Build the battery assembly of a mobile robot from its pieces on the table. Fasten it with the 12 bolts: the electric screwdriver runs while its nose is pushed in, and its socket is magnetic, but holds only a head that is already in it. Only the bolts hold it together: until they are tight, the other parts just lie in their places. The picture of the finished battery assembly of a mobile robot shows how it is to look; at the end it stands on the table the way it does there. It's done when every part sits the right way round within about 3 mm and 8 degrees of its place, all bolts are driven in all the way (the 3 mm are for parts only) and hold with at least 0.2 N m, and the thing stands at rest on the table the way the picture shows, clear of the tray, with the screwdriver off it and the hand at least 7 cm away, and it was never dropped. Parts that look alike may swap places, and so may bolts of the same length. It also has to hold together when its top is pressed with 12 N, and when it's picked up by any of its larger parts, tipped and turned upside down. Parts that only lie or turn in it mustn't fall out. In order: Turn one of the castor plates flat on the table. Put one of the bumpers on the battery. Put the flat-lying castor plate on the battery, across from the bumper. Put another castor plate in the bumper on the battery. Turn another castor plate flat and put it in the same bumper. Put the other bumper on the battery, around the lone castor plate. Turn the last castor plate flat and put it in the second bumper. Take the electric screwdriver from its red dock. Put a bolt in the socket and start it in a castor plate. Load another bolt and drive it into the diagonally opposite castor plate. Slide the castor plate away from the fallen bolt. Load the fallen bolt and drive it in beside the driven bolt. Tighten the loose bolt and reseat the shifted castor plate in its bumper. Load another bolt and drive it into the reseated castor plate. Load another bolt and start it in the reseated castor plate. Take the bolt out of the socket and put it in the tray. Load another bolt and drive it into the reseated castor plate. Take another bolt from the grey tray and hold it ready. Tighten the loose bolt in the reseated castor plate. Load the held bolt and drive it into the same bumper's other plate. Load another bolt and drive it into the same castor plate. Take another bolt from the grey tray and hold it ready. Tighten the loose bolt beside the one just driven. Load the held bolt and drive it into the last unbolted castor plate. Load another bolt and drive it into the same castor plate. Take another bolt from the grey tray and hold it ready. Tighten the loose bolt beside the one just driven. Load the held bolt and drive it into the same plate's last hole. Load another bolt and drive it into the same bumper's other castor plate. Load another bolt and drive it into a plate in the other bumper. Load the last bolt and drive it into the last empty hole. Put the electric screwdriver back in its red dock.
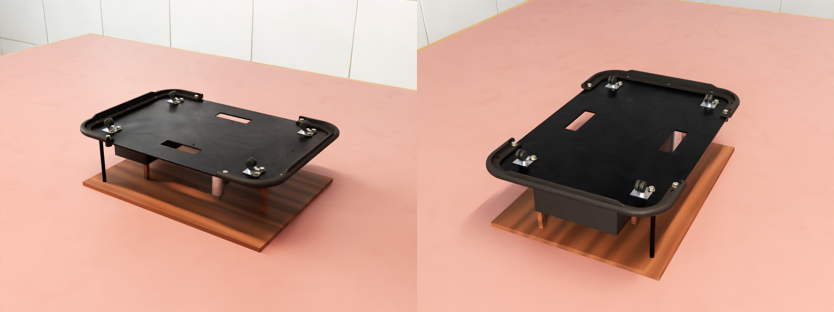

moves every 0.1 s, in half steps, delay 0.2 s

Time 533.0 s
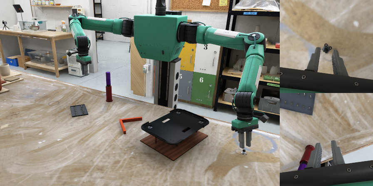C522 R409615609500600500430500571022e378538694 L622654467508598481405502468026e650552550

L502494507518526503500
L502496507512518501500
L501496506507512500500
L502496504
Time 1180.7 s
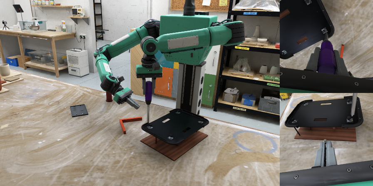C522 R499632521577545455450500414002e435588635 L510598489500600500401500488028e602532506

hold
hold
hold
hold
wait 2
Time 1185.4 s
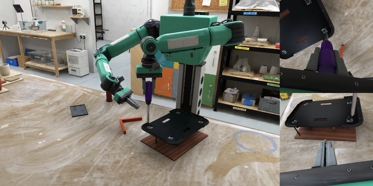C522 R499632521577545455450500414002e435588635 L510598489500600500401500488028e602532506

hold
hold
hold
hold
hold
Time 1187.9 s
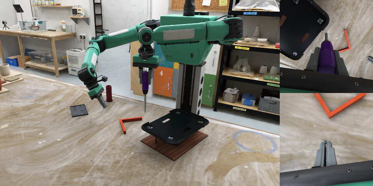C522 R449643543542590494490498401002e428569637 L507589501500600500405500531028e600528507

R406514543499476539500e491476518 L487478555500556500500
R405512541496476539500 L490478550501552498500
R404512539496476539500 L491480546501546498500
R408514537494476538500 L493482537502538501500
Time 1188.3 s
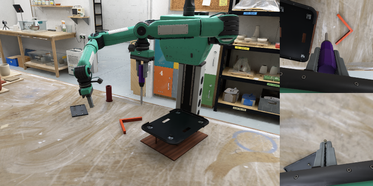C522 R427647553514599500509499400002e426564641 L503585513501600500427501569028e596526509

R415516534494478535500 L493484527502530501500
R427518528495482531500 L495486516500520500500
R441516523494484525500 L497488510500510500500
R455512517494488518500 L501492506500504500500
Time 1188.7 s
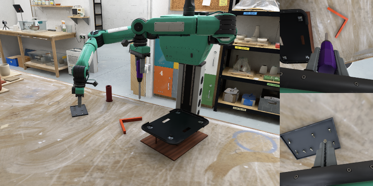C522 R407651560488599496526499403002e424562648 L500582520502600501448500585028e593525511

R470508510496492512500 L503496502
R485508506498496509500
R496506505
hold
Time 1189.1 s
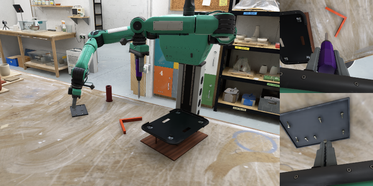C522 R398654563477597491534500406002e424562653 L500581521502600500451500587028e592524511

hold
R503498500
hold
hold
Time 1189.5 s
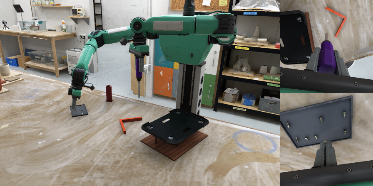C522 R397655564476597491534500406002e424563653 L500581521502600500451500587028e592524511

hold
hold
hold
hold
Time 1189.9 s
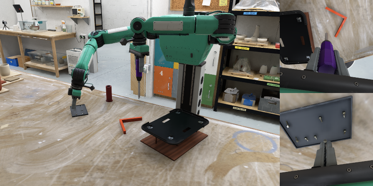C522 R397655563476597491534500406002e424563653 L500581521502600500451500587028e592524511

hold
hold
hold
hold
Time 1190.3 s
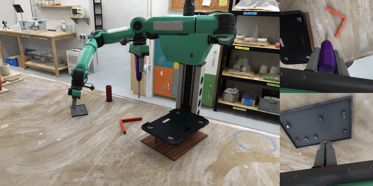C522 R397655563476597491534500406002e424563653 L500581521502600500451500587028e592524511

hold
hold
hold
hold
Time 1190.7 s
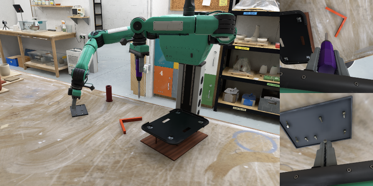C522 R397655563476597491534500406002e424563653 L500581521502600500451500587028e592524511

hold
hold
hold
hold
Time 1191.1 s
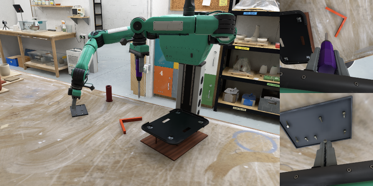C522 R397655563476597491534500406002e424563653 L500581521502600500451500587028e592524511

hold
hold
hold
hold
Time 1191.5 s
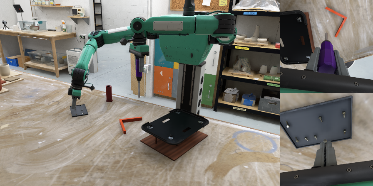C522 R397655563476597491534500406002e424563653 L500581521502600500451500587028e592524511

hold
hold
hold
hold
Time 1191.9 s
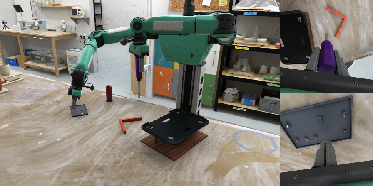C522 R397655563476597491534500406002e424563653 L500581521502600500451500587028e592524511

hold
hold
hold
hold
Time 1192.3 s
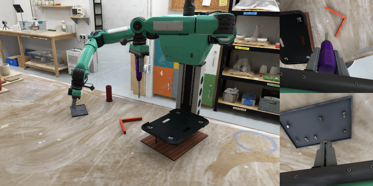C522 R397655563476597491534500406002e424563653 L500581521502600500451500587028e592524511

hold
hold
hold
hold
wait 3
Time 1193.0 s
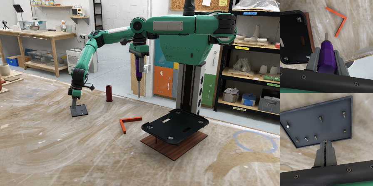C522 R397655563476597491534500406002e424563653 L500581521502600500451500587028e592524511

hold
hold
hold
hold
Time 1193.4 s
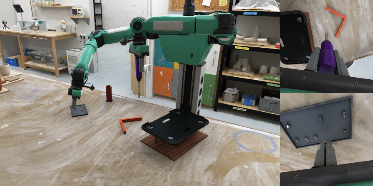C522 R397655563476597491534500406002e424563653 L500581521502600500451500587028e592524511

hold
hold
hold
hold
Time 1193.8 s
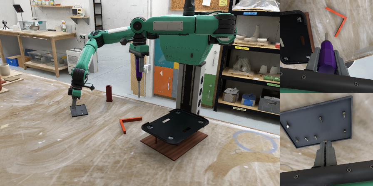C522 R397655563476597491534500406002e424563653 L500581521502600500451500587028e592524511

hold
hold
hold
hold
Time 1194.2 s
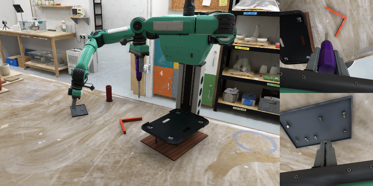C522 R397655563476597491534500406002e424563653 L500581521502600500451500587028e592524511

hold
hold
hold
hold
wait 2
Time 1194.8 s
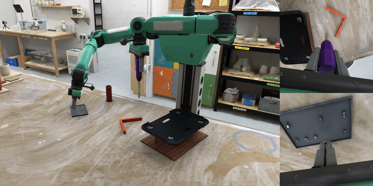C522 R397655563476597491534500406002e424563653 L500581521502600500451500587028e592524511

hold
hold
hold
hold
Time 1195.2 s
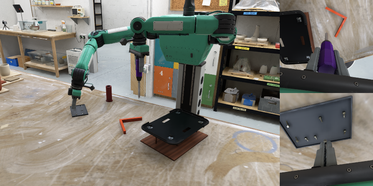C522 R397655563476597491534500406002e424563653 L500581521502600500451500587028e592524511

hold
hold
hold
hold
hold
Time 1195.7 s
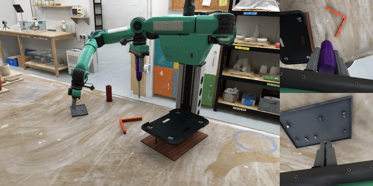C522 R397655563476597491534500406002e424563653 L500581521502600500451500587028e592524511

hold
hold
hold
hold
hold
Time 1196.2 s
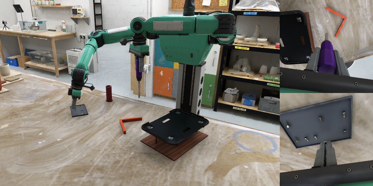C522 R397655563476597491534500406002e424563653 L500581521502600500451500587028e592524511

hold
hold
hold
hold
hold
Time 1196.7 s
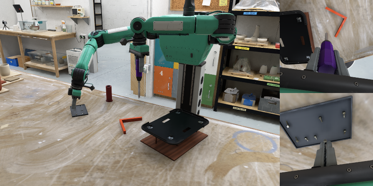C522 R397655563476597491534500406002e424563653 L500581521502600500451500587028e592524511

hold
hold
hold
hold
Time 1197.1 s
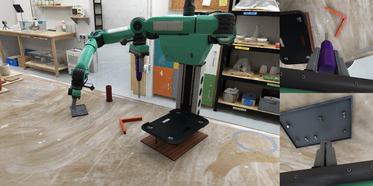C522 R397655563476597491534500406002e424563653 L500581521502600500451500587028e592524511

hold
hold
hold
hold
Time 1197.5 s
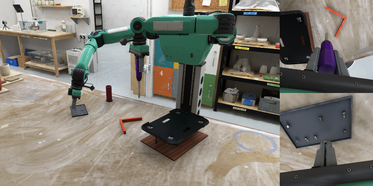C522 R397655563476597491534500406002e424563653 L500581521502600500451500587028e592524511

hold
hold
hold
hold
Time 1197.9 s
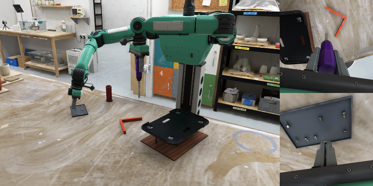C522 R397655563476597491534500406002e424563653 L500581521502600500451500587028e592524511

hold
hold
hold
hold
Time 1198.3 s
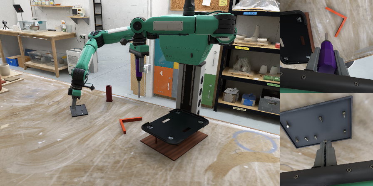C522 R397655563476597491534500406002e424563653 L500581521502600500451500587028e592524511

hold
hold
hold
R503498502
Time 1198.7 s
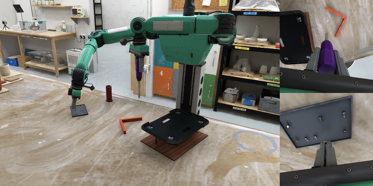C522 R397655563476597491534500406002e424563653 L500581521502600500451500587028e592524511

R503502502
R503508502
R503512500
R504514498
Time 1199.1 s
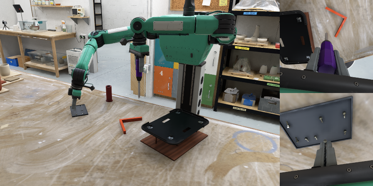C522 R397655564476597491534500406002e424563653 L500581521502600500451500587028e592524511

R504514498
R504512501
R504508501
R502504501
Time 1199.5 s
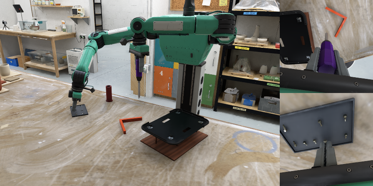C522 R398659563476597491534500406002e424565651 L500581521502600500451500587028e592524511

R502500501500500500514
R502498501500500500507
R502498501500500500496
R503494500
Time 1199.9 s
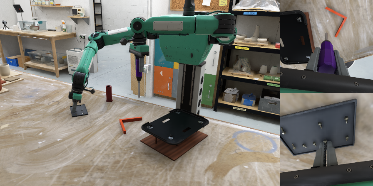C522 R398661563476597491534500406014e424566651 L500581521502600500451500587028e592524511

R503490500
R504480501
R507472500
R517466497501502496500
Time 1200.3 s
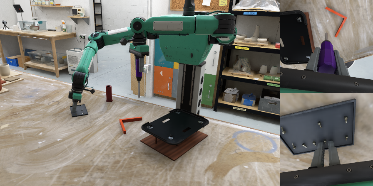C522 R398660563476597491534500406010e424565651 L500581521502600500451500587028e592524511

R528466493503506490505 L504496501
R542464487504512481500e502488477
R560466480506514475500
R580470472508518466500
